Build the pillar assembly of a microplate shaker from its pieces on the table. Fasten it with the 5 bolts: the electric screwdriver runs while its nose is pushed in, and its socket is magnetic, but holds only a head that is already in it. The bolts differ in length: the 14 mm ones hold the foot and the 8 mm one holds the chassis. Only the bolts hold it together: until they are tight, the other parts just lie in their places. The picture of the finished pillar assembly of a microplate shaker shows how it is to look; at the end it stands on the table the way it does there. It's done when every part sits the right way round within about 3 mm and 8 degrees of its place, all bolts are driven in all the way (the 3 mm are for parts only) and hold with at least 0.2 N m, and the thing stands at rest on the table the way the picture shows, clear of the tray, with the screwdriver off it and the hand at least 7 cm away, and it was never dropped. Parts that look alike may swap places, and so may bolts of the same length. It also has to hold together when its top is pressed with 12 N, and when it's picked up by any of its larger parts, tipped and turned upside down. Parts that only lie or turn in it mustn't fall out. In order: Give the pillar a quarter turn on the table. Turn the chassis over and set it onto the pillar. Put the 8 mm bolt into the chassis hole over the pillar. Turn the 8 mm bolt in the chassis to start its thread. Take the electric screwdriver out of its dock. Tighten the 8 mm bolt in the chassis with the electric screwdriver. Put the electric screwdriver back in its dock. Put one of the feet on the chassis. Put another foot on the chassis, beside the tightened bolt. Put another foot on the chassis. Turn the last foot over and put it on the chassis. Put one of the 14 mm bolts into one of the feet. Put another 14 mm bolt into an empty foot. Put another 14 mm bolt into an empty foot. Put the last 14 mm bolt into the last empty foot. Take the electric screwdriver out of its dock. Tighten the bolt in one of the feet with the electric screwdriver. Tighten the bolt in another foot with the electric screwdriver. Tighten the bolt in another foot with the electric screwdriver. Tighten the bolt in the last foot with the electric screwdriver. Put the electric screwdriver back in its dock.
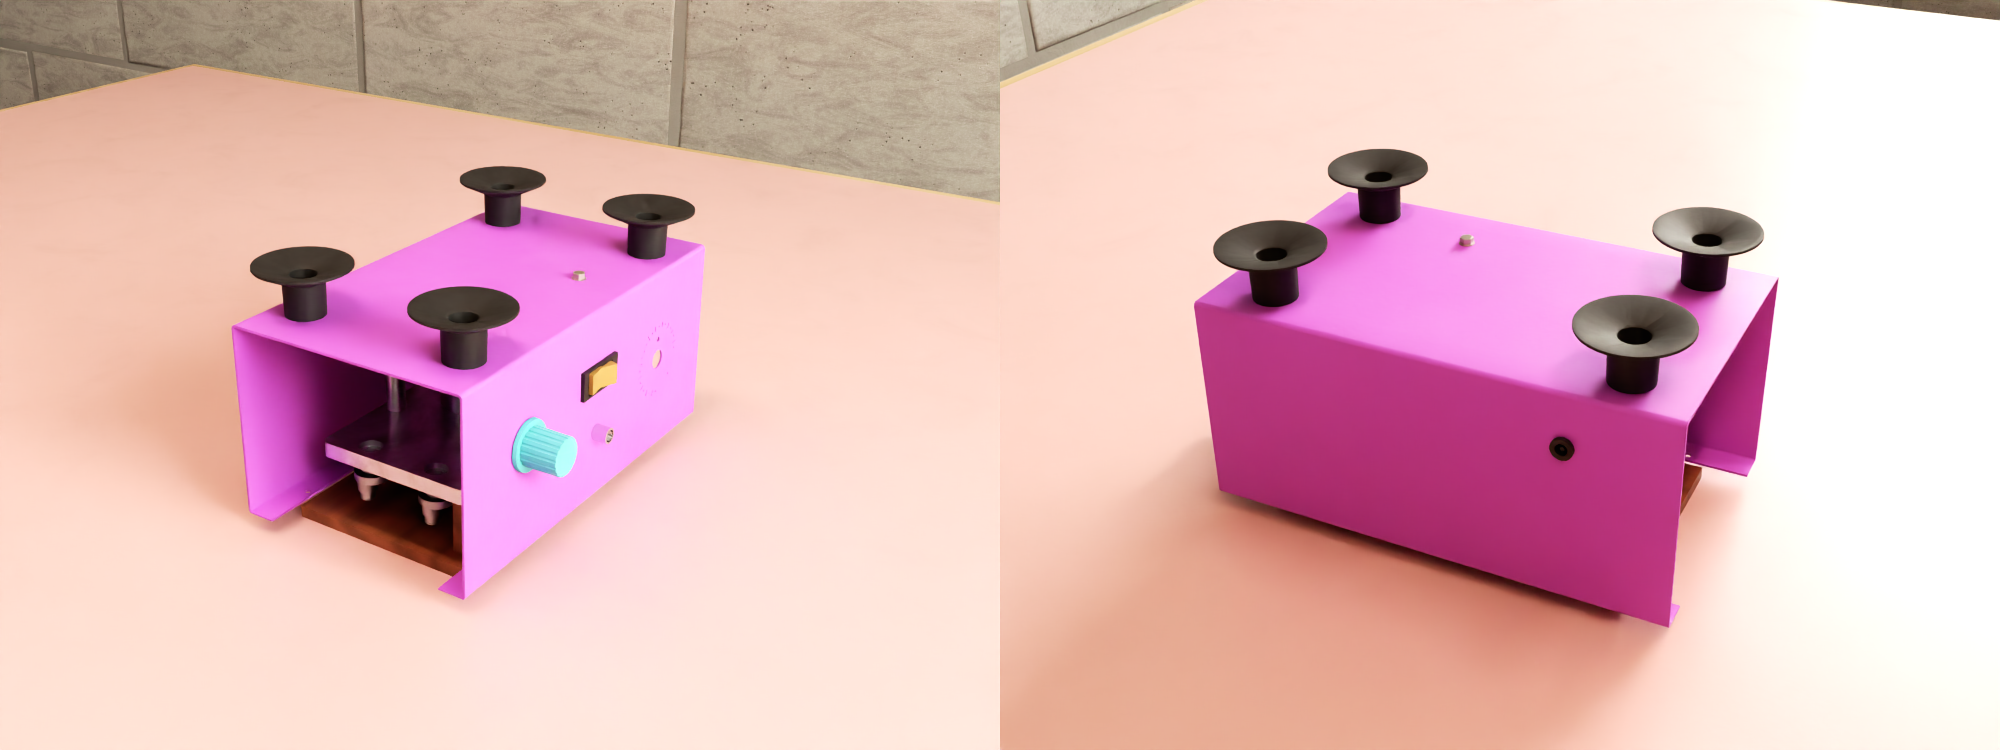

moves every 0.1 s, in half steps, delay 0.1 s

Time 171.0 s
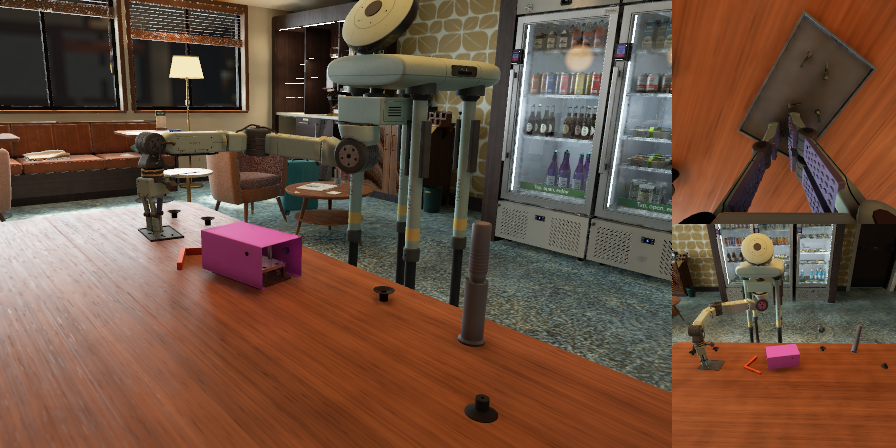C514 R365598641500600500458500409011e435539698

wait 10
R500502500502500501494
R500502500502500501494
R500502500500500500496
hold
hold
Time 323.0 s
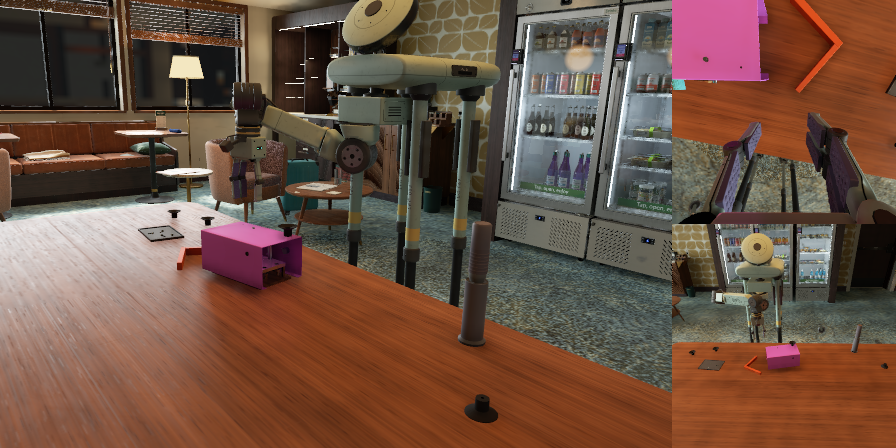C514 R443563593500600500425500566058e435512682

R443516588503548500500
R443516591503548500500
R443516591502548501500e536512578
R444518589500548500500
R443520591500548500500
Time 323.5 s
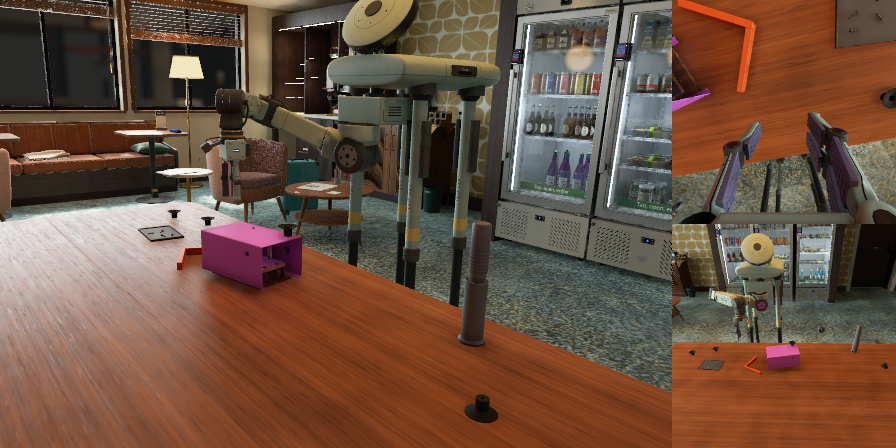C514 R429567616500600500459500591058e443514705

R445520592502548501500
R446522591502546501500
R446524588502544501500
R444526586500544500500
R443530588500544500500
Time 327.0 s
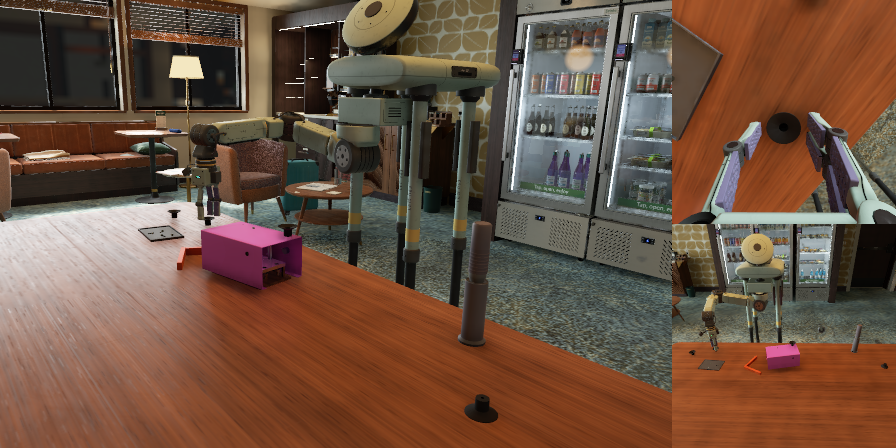C514 R399593664500600500536500593058e460528731

R500502500
hold
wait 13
R500500500500500500482
hold
hold
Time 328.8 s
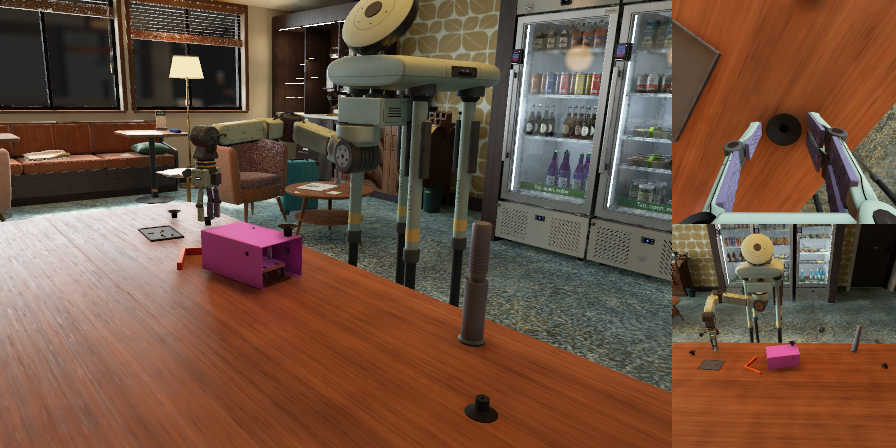C514 R399594664500600500536500593053e460528731

hold
hold
hold
R500500500500500500495
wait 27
R502494494
R506482487
R514464472
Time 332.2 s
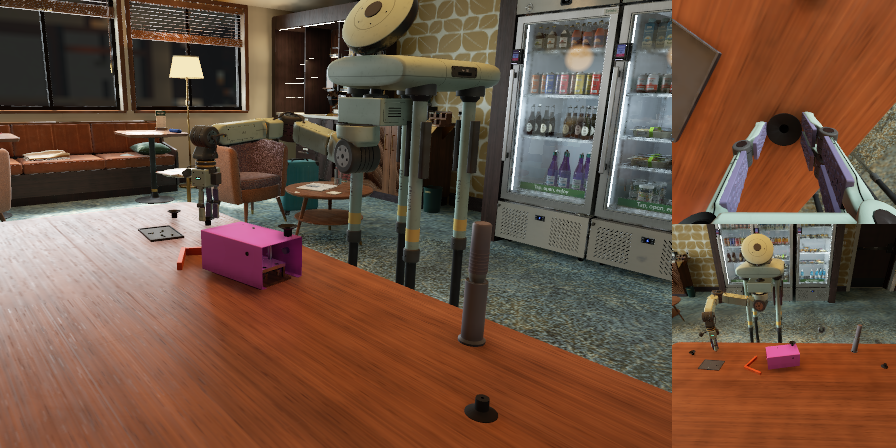C514 R399594664500600500536500593043e460528731

R519452456
R528444437
R536444425
R541450416
R541456409
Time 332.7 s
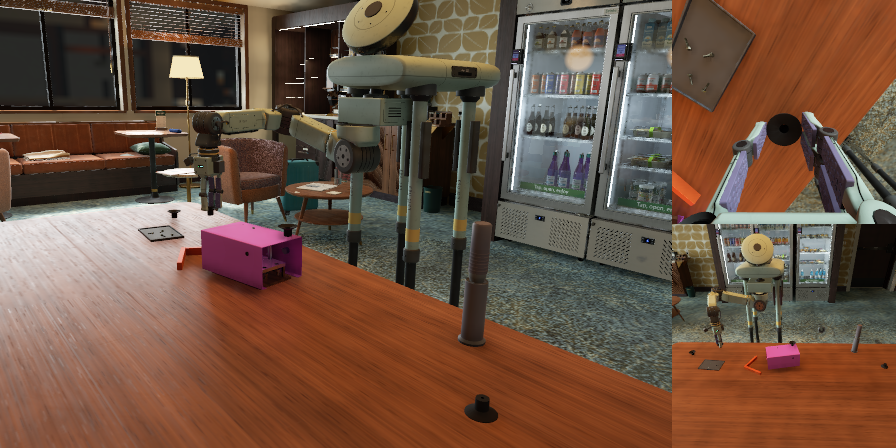C514 R405582651499600501537500593043e457521725

R544460406
R544464409
R544466409
R544466406e464478435
R542470405e457500431
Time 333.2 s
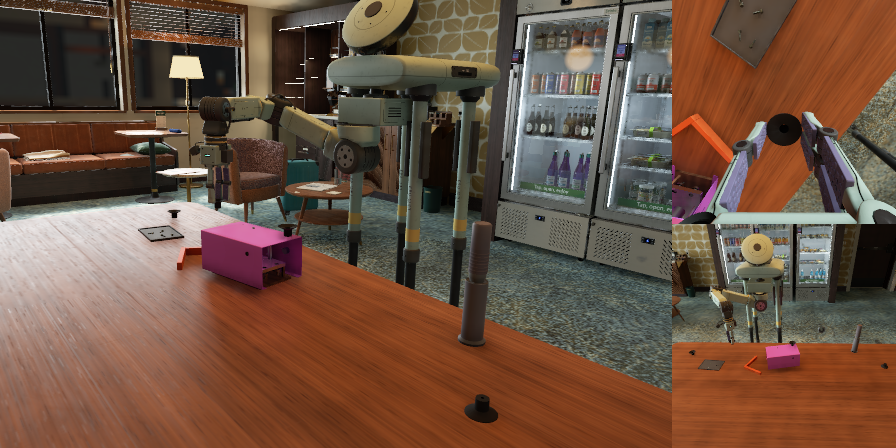C514 R416571627499600501536500593043e448512711

R544472403e453512426
R544476403
R545478402
R544480403
R546482400e473502406
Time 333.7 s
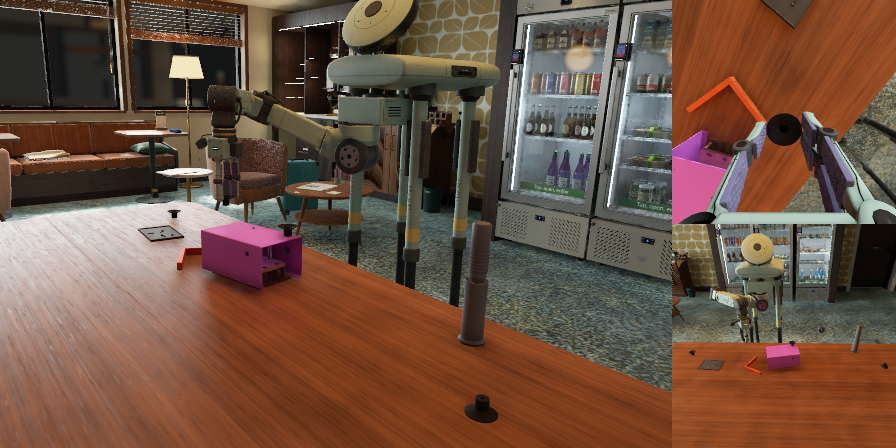C514 R428564602499600501537500593043e439510691

R545486402e470520403
R545494402
R543502407
R539510420
R531516437
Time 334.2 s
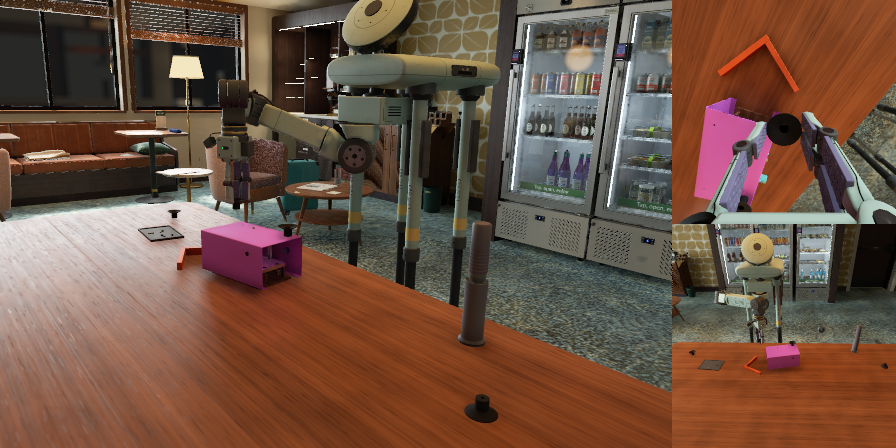C514 R439561576500600501536499593043e433510665

R521518454
R512514474
hold
hold
hold
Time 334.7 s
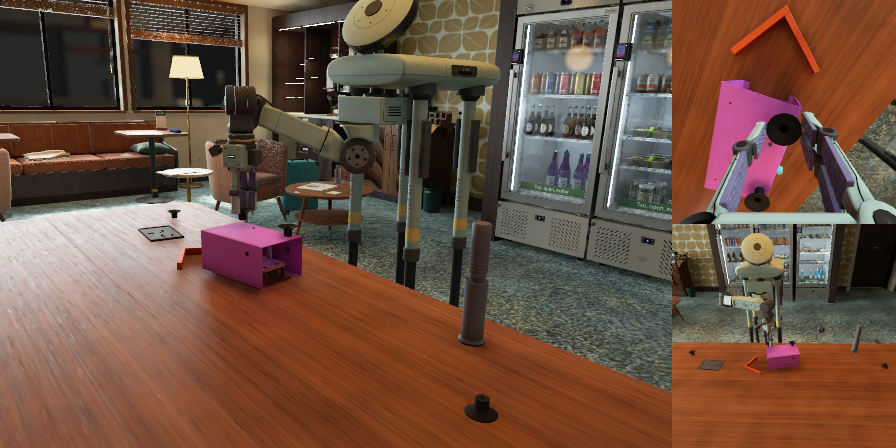C514 R444565565499600500536500593043e433511655

hold
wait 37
R500502500
R502504501
R502508501
R500510500
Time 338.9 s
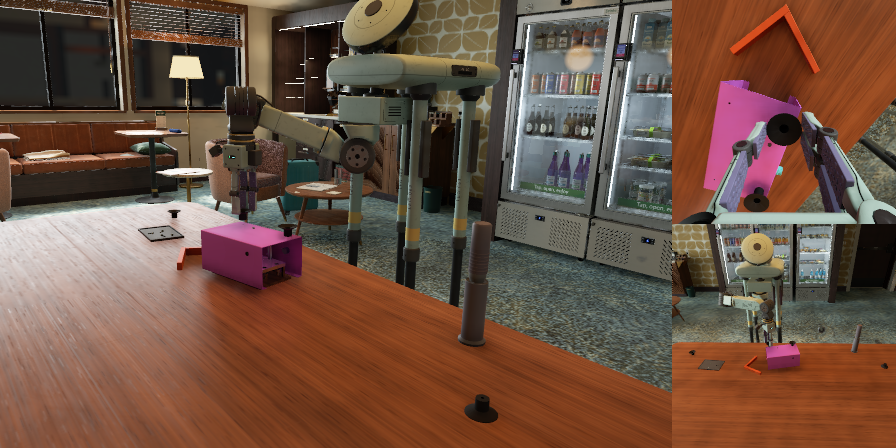C514 R445565566499600500536500593043e433511655

R500510500
R500510500
R502508501
R502506501
R500504500
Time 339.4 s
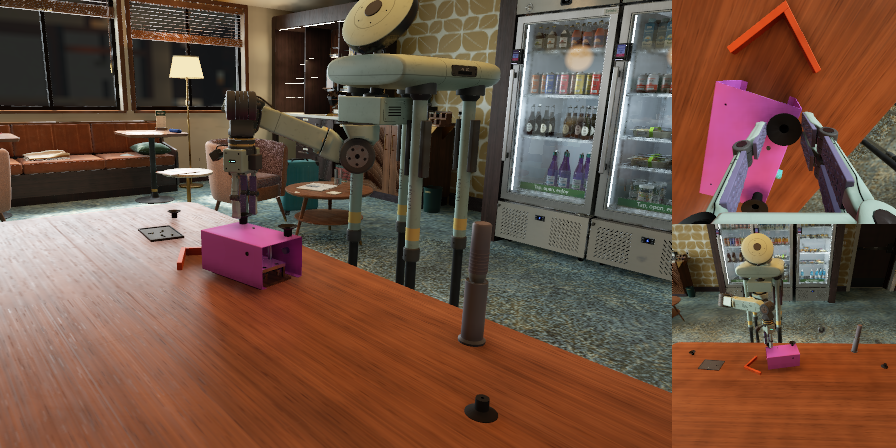C514 R445568566499600500537500593043e433512655

hold
hold
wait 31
R498500499503500500500
hold
hold
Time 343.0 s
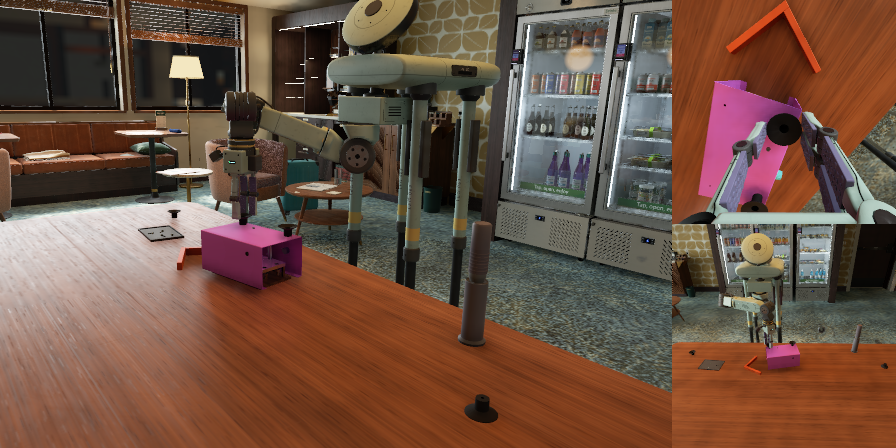C514 R445568566500600501536499593043e433512655

hold
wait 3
R500500500500500500514
R500500500500500500510
hold
hold
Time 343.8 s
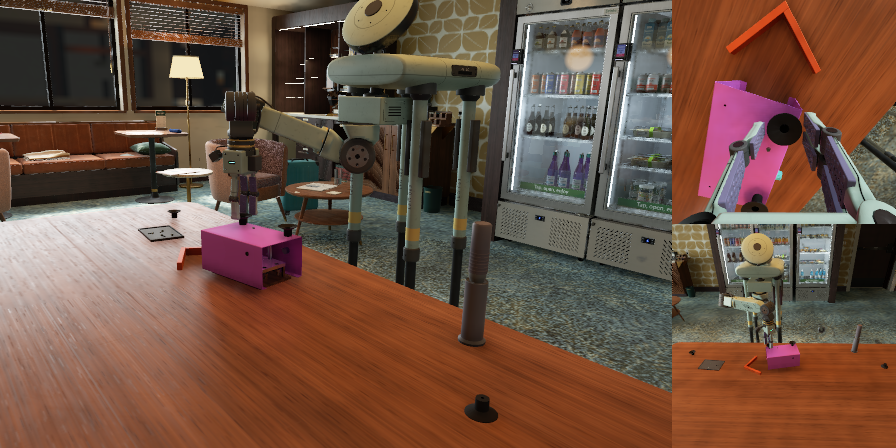C514 R444568566500600501536499593053e433512654

R500498500
R500496500
R500492500e499504502
R500486500
R500482500
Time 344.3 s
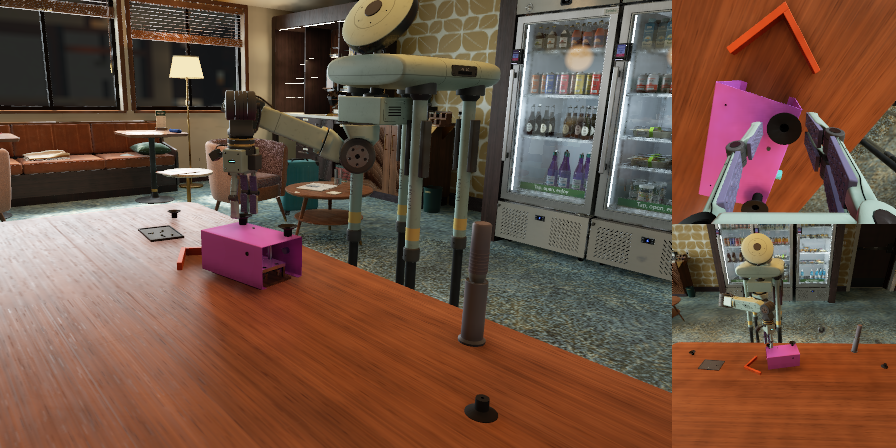C514 R444567566499600501536499593054e433512654

R500482500
R500482500
R500484500
R500488500
hold
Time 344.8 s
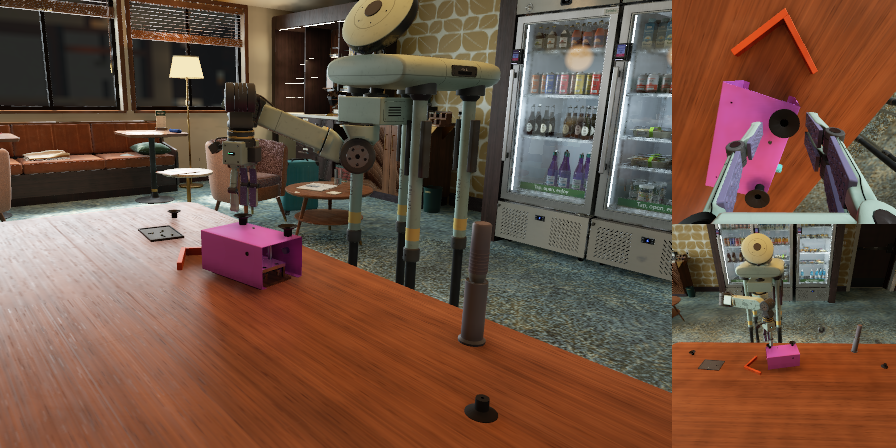C514 R444563566500600501536499593053e434510654

hold
hold
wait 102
R497498503500500500504
R491494513500502500500
R481490528500506500500
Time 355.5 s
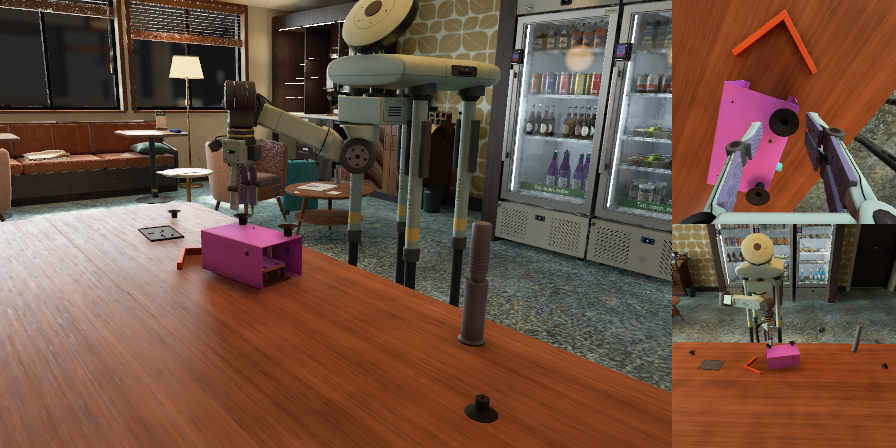C514 R444562566500600501536499593055e434510654

R470488548500514500500
R459490563500520500500
R450494576500526500500
R443498585500530500500
R443504588500532500500e508506586
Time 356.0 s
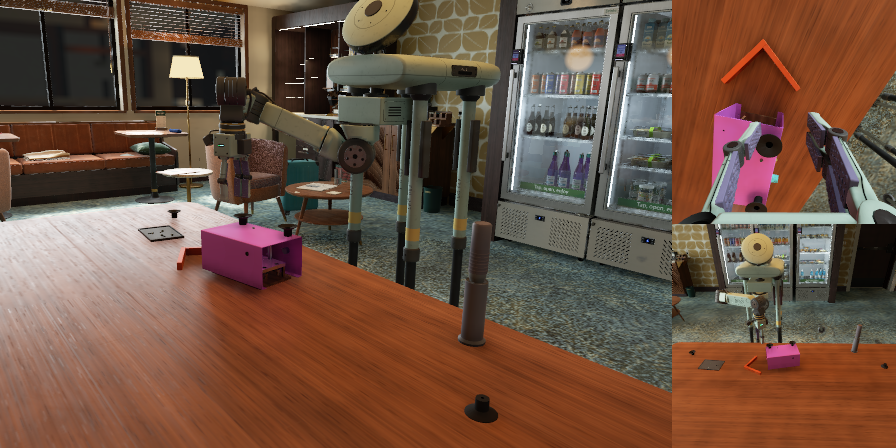C514 R436560579499600501549500587058e434509668

R441506589500534500500
R443508588500536500500
R440508588501536498500
R440510588501536498500
R440510591502536501500
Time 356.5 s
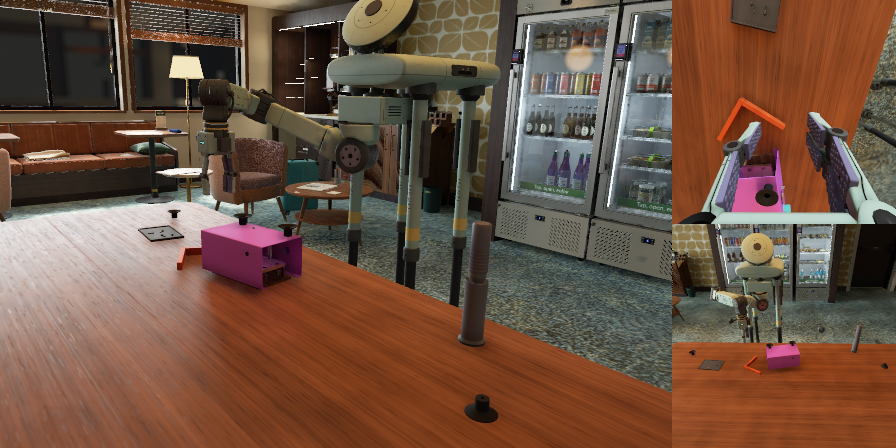C514 R421561602500600500573500568057e438510690

R444510589502536501500e526510562
R443512588500536500500
R440516588500536500500
R441516589502536501500
R444516589502536501500
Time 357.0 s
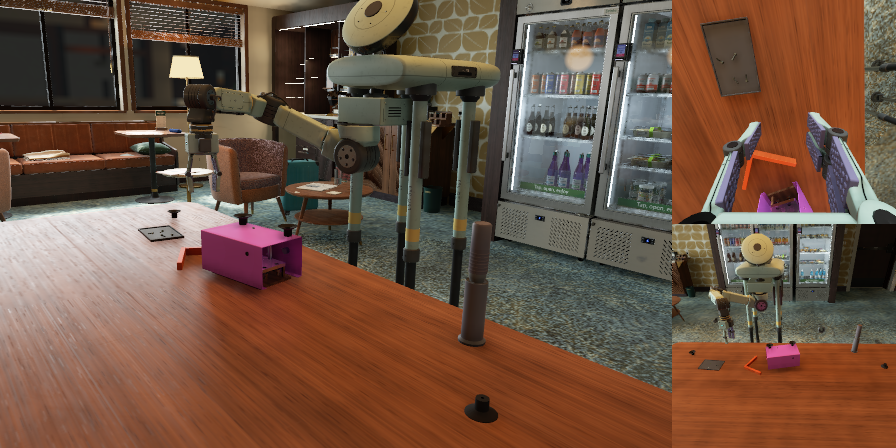C514 R406564625500600500591500541057e445512706

R443518591500536500500
R440518591500536500500
R441518589502536501500
R441518587502534501500e512516523
R443520585502534501500
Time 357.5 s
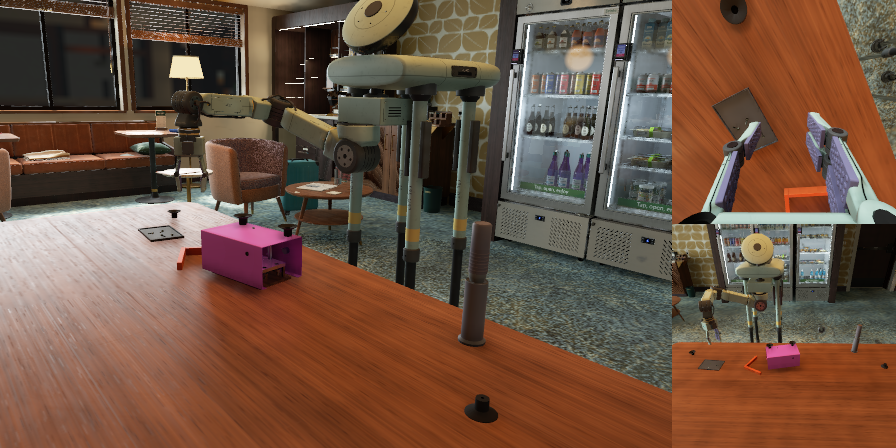C514 R391569649500600500600500509057e451515716

R443524585500534500500
R444526586500534500500
R444530586502532501500
R445534582502530501500
R451534572500524503500
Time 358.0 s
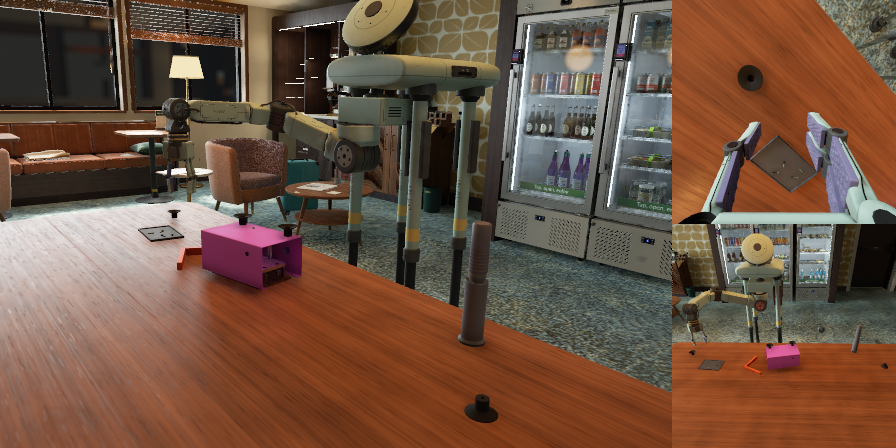C514 R376575672501600500598499479057e452519720

R458534561500518503500
R469528545502512501500
R481522528502508501500
R490512515
hold
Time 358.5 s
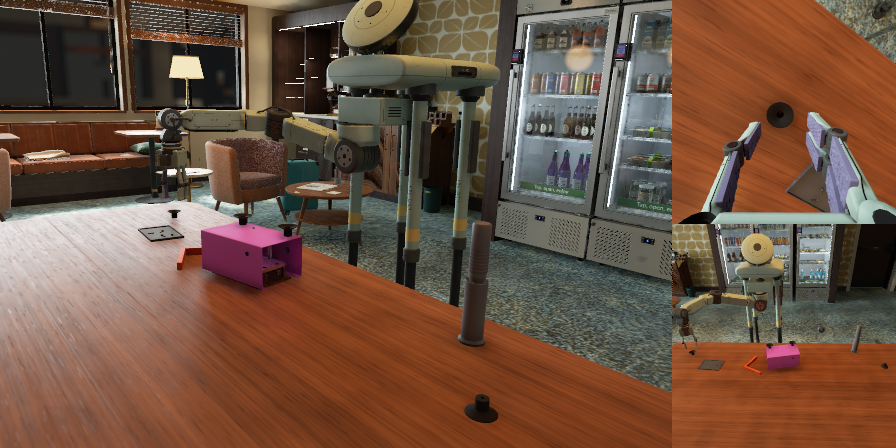C514 R366583686500600500593500464057e450524720

R500500500
hold
hold
hold
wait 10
R500508500
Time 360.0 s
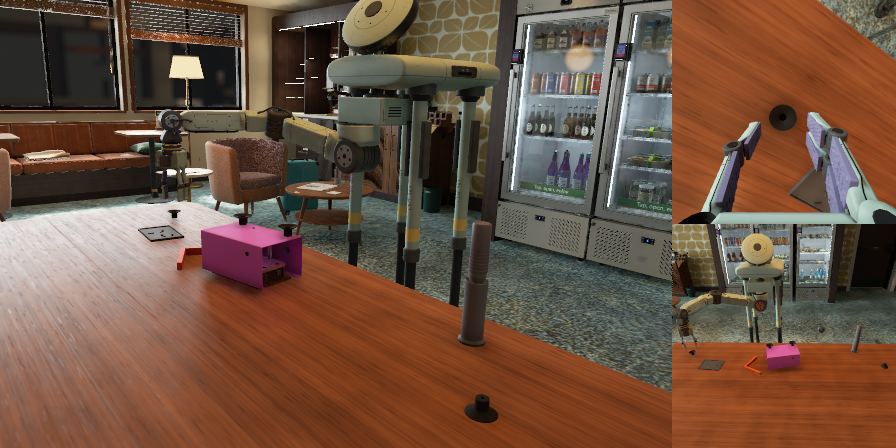C514 R366584687500600500593500464058e450524720

R497518500
R497526500
R497532500
R500532500
R498528499
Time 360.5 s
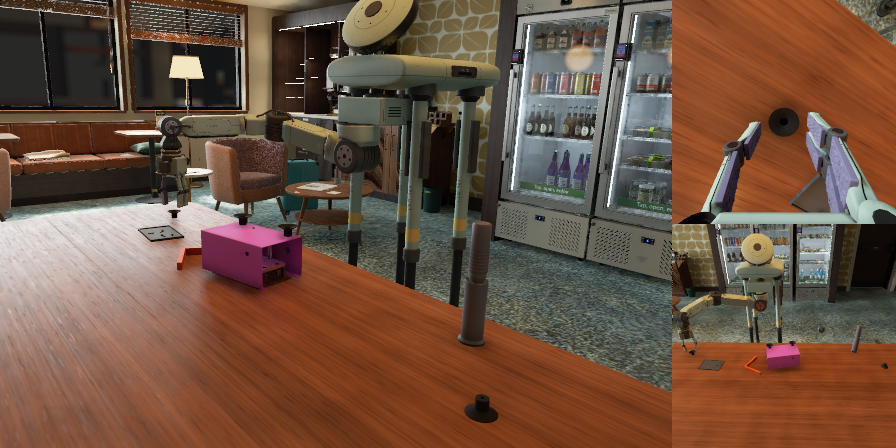C514 R366589687500600500593500464057e450527720

R500522500
R500516500
R500510500
R500504500
R500502500
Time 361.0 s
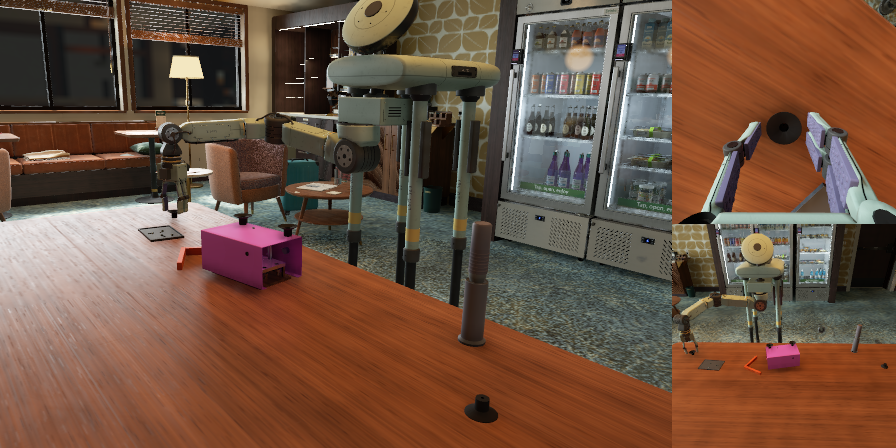C514 R366594687500600500593500464058e449529720

hold
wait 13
R500500500500500500482
hold
hold
hold
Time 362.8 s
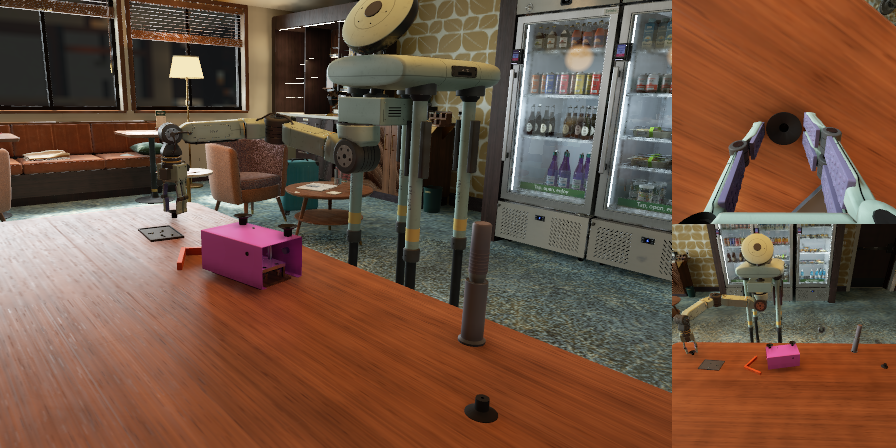C514 R366594687500600500593500464044e450529720

hold
hold
R500500500500500500495
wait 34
R503496497
R505484488
R511472475500496500500
R521460457500492500500
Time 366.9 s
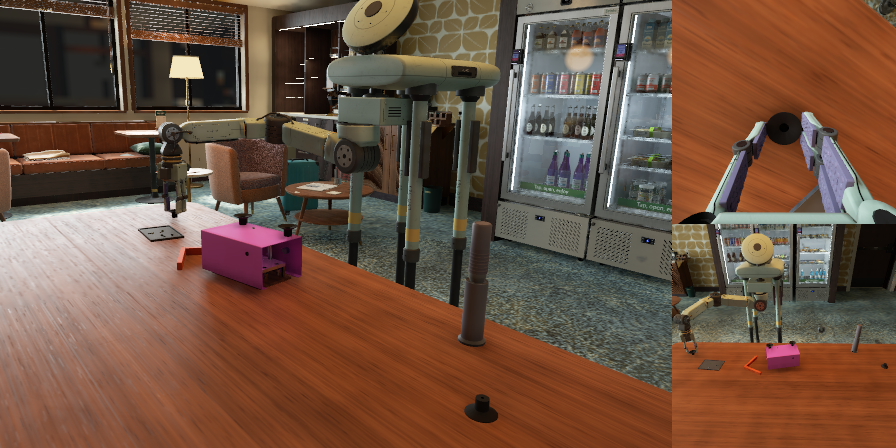C514 R366593686500600500593501464043e450529720

R530456441500490500500
R537454423498486499500e498478490
R542458415500482497500
R541462409500480497500
R544466409500480500500
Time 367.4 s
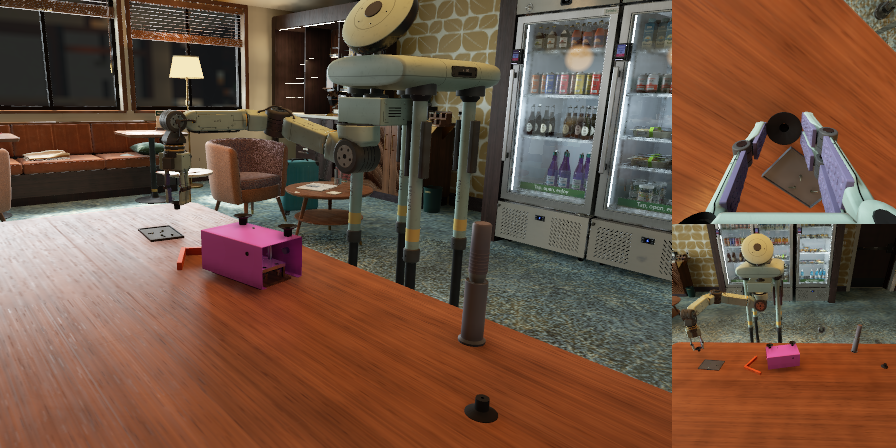C514 R374582670499600500597501474043e450523718

R544470406498480499500
R544470406500478500500
R544472406498478499500
R546474407498478499500
R545476404498478499500e477490459
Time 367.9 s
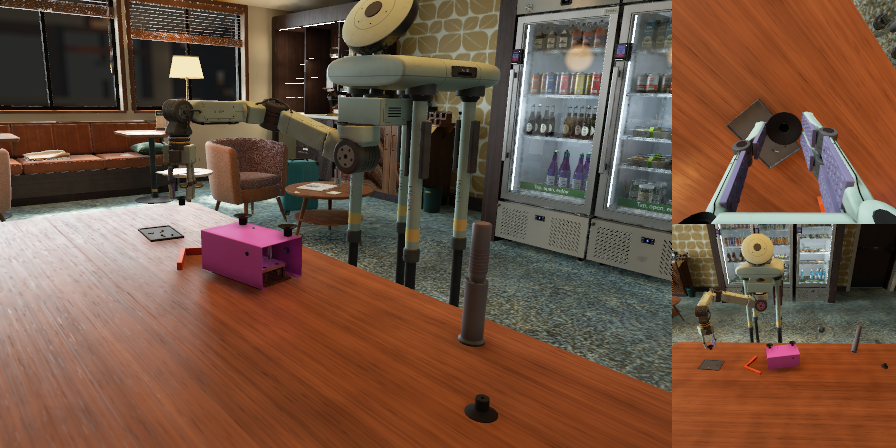C514 R385574645499600501600501493043e447517711

R547476403500478500500
R545478404500478500500
R547478406500478500500
R548480404500478500500
R547482406498478499500
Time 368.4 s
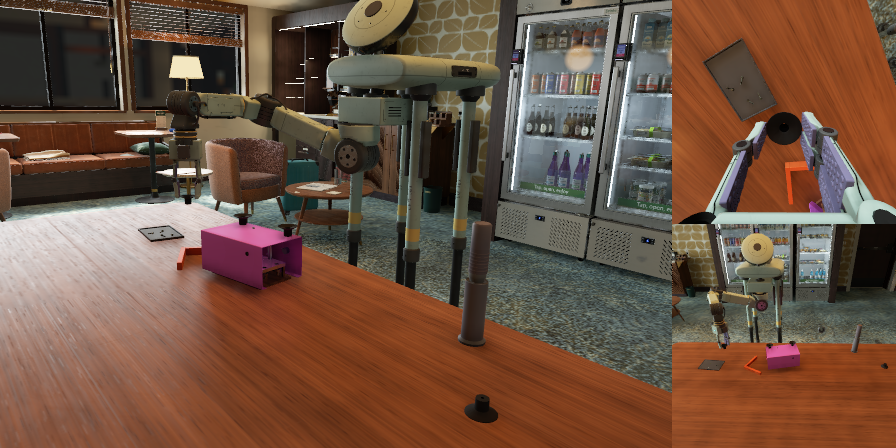C514 R397568620499600501599501513043e441513699

R547484406498476499500e477498435
R545484404500476500500
R545486404500478500500
R548486401500478500500
R549488403498478499500
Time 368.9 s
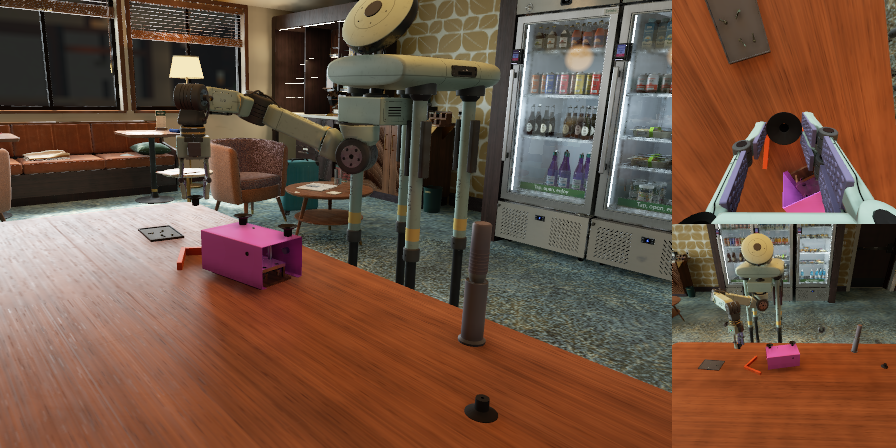C514 R409564596500600501595500533043e435511681

R547488406497478500500
R547490406499478502500
R548494404499478502500
R547500403500480500500e500510411
R543504407500480500500
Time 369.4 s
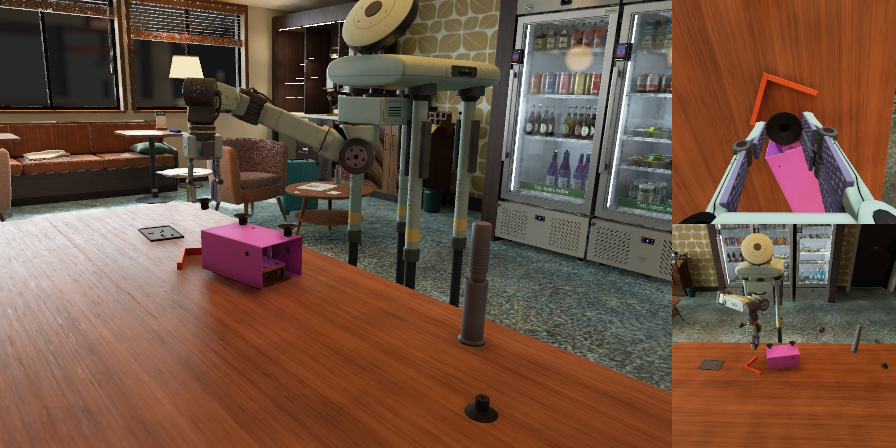C514 R421561570500600501586500551043e434509659

R539512418500484500500
R533518431497488500500
R523518451497492500500
R514514472
R506508487499498502500
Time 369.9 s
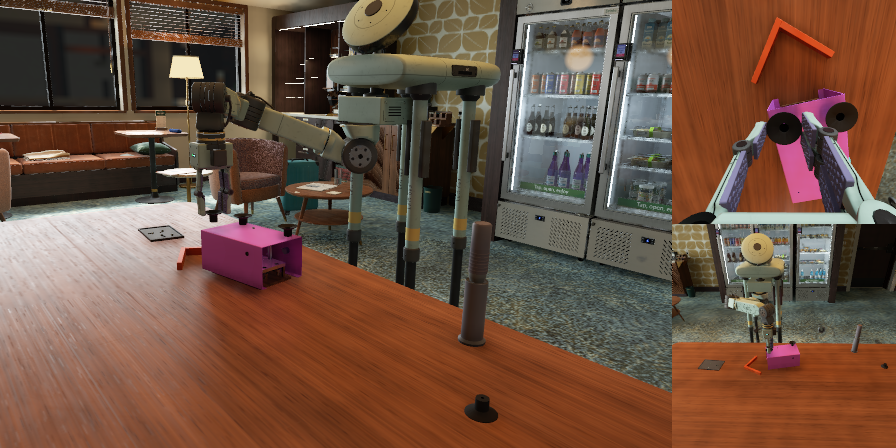C514 R430564551500600501579500562043e435512640

hold
hold
hold
hold
hold
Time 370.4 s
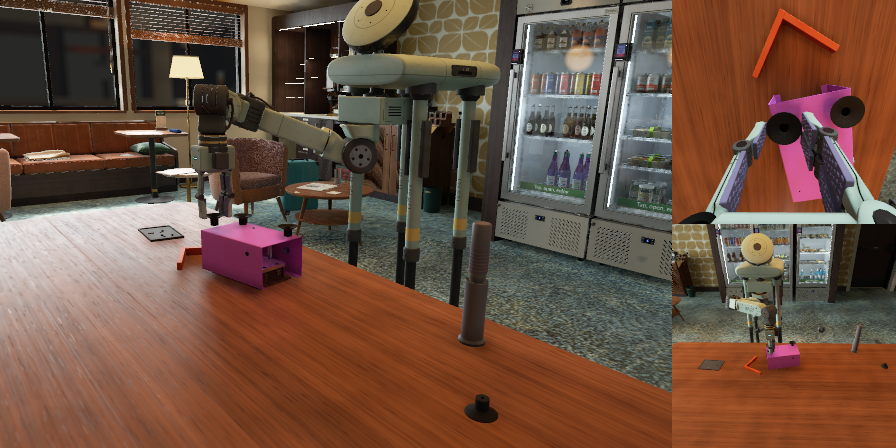C514 R431565549499600500578501562043e436513639

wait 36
R500502500
R500504500
R500508500
R500510500
R499510502
R497510500
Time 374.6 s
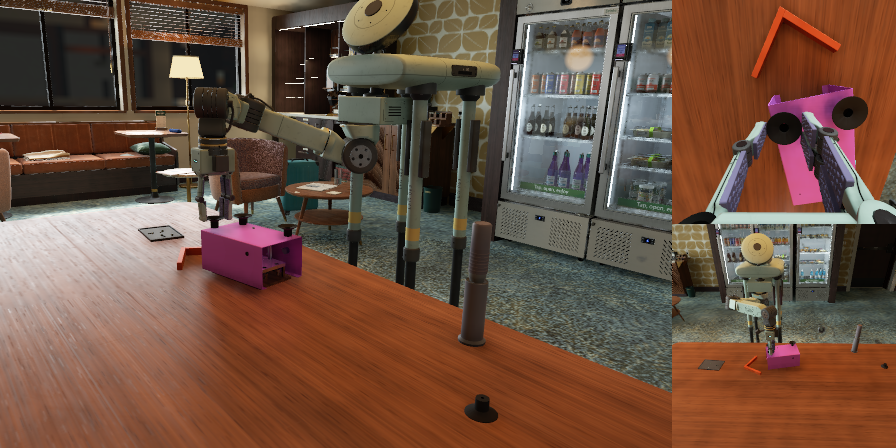C514 R431567549499600500578501562043e435513639

hold
R500504500
hold
hold
hold
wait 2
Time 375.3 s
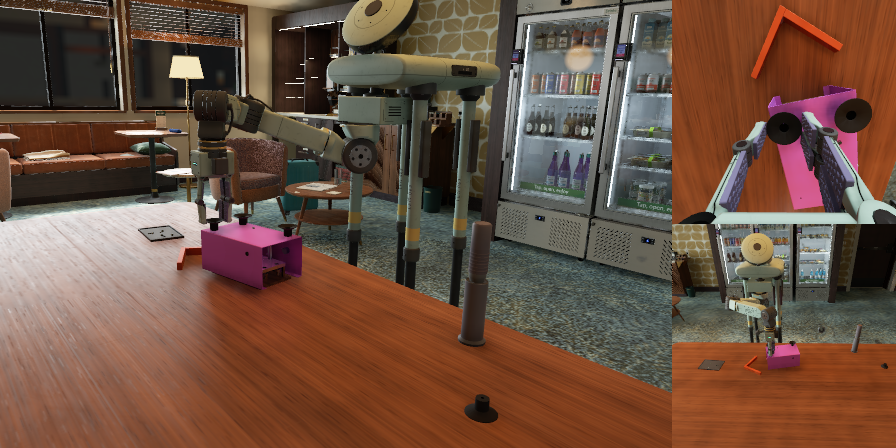C514 R431568549499600500578501562043e435514639

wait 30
R501502498
hold
hold
hold
hold
hold
hold
hold
R500500500500500497514
R500500500500500497510
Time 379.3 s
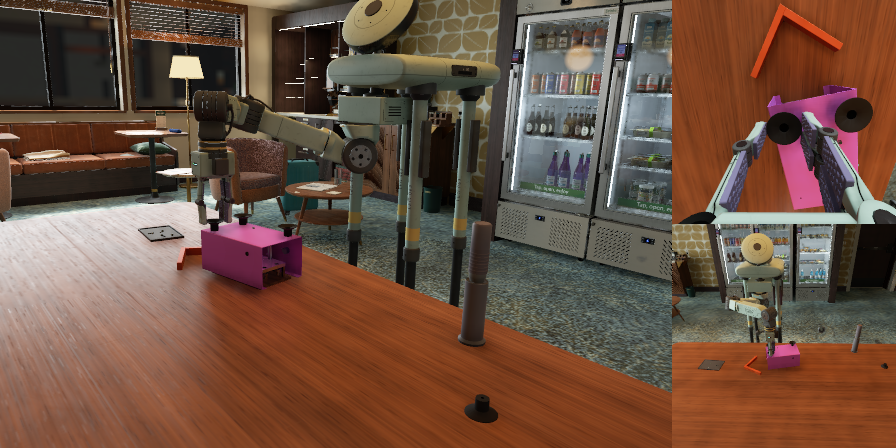C514 R431568549499600500578500562044e435514639

R500500500500500500500
hold
hold
R500498500
R498492499
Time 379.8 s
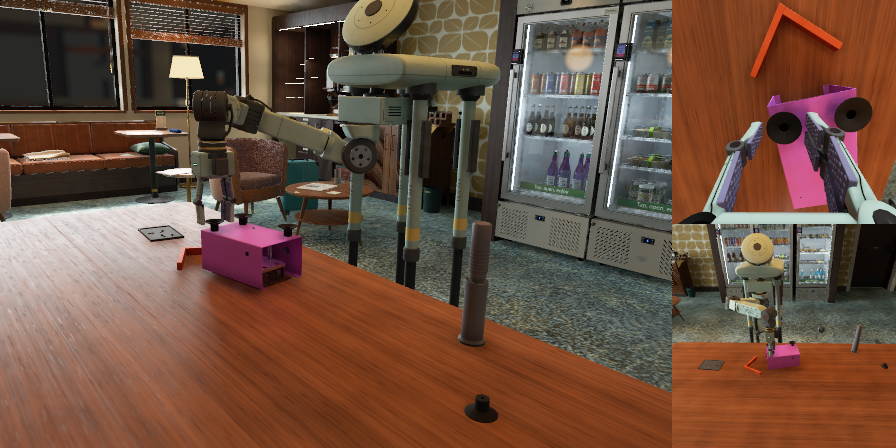C514 R431568549500600500578500562053e435514639

R498486499
R500482500
R502480501
R500482500
R500486500
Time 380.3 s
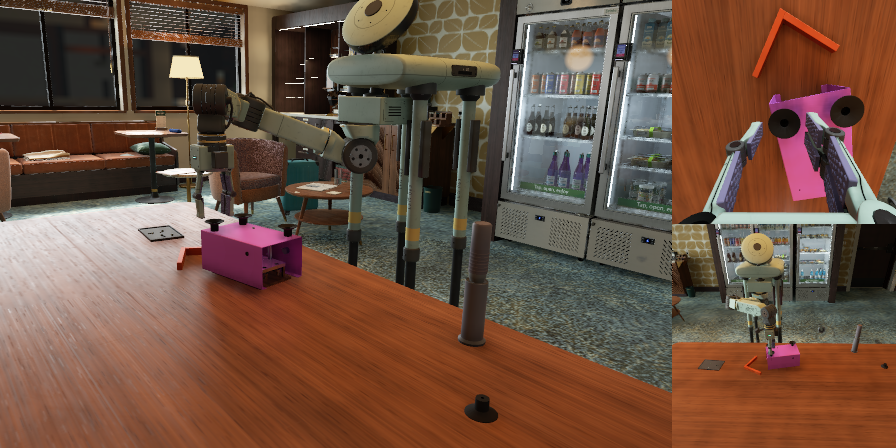C514 R431564549500600500578500562053e436513639

R500490500
hold
R500498500
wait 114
B500501500
B500503500
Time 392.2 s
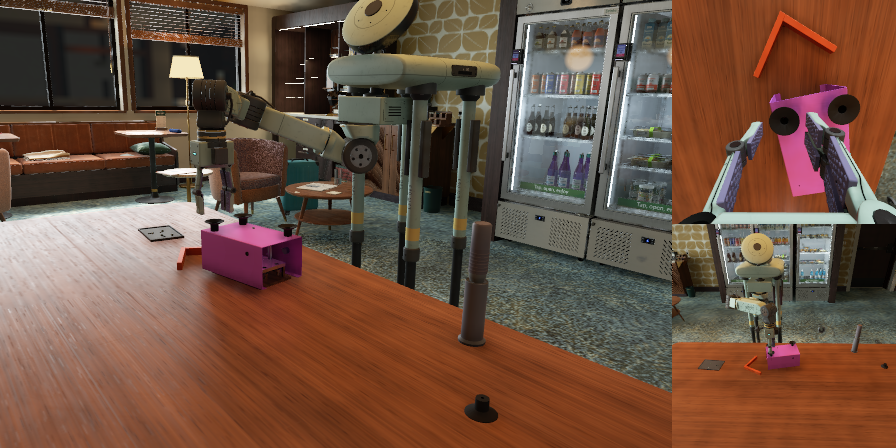C514 R431562549500600500578500562053e436512638

B500507500
B500511500
B500514500
B500517500
B500520500
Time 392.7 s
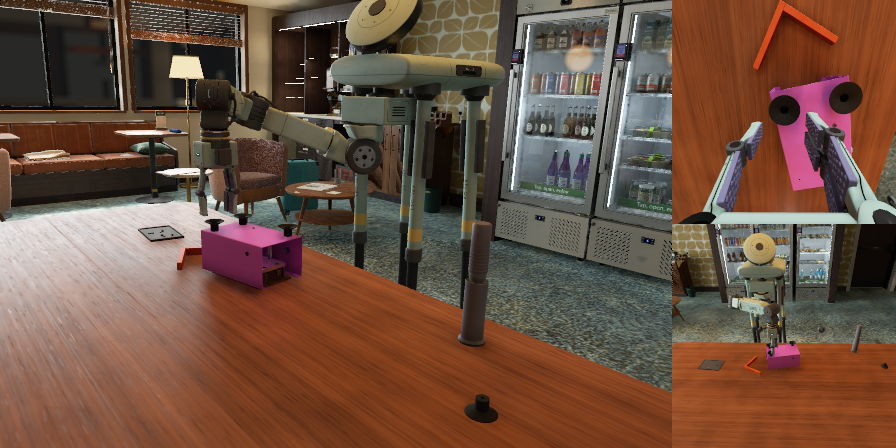C514 R434562545500600500578500562053e439512635

B500523500
B500525500
B500528500
B500531500
B500534500
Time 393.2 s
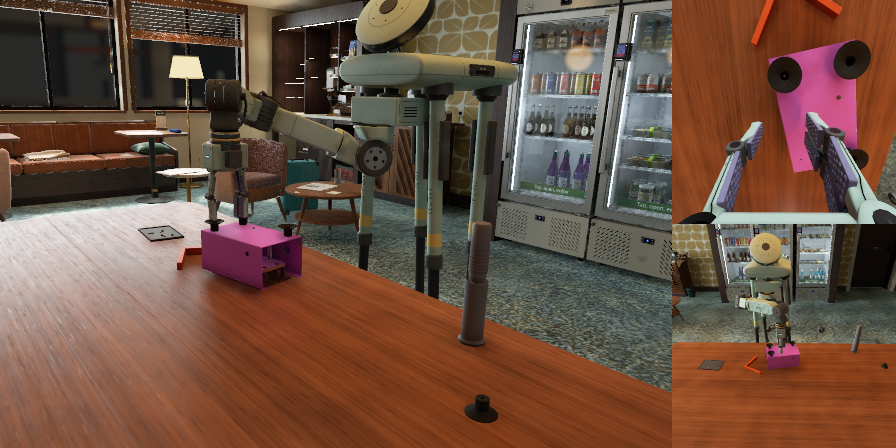C514 R442562535500600500578500562053e446512626

B500537500
B500538500
B500540500
B500542499
B500544499
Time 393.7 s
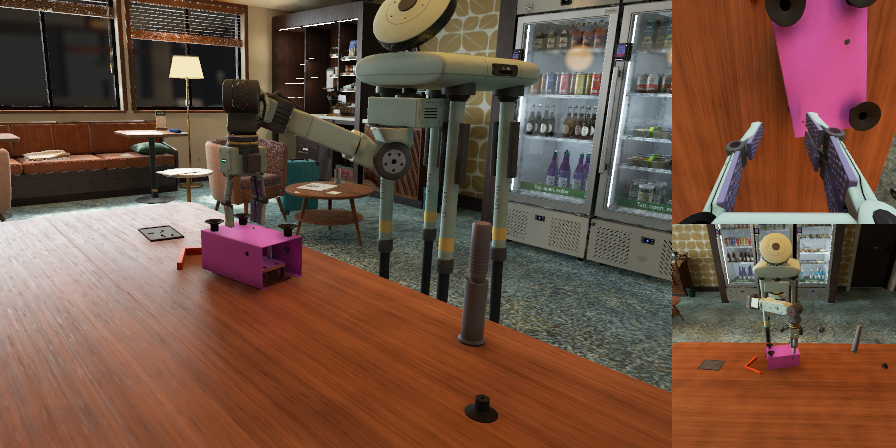C514 R454562520500600500578500562053e458512611

B500545500
B500545500
B500546500
B500546500
B499547500
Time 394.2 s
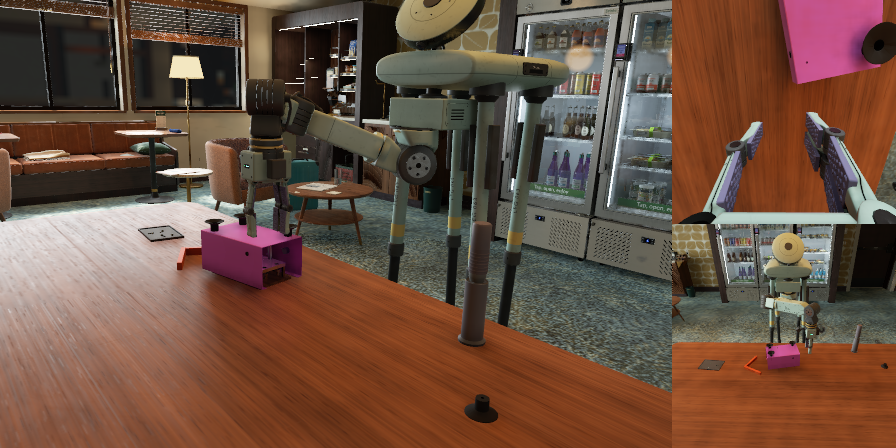C514 R469562501500600500578500562053e473512593

B499548500
B500548500
B500547500
B500546500
B500545500
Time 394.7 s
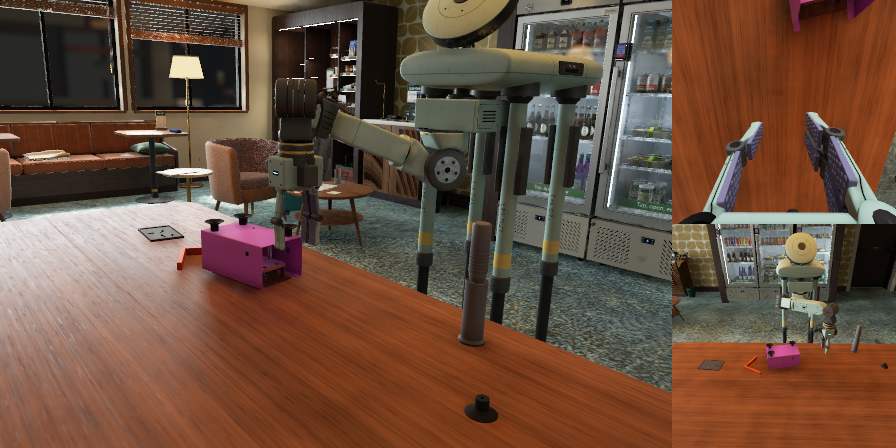C514 R484562482500600500578500562053e488512573

B500544500
B500543499
B500542499
B500539500
B500537500
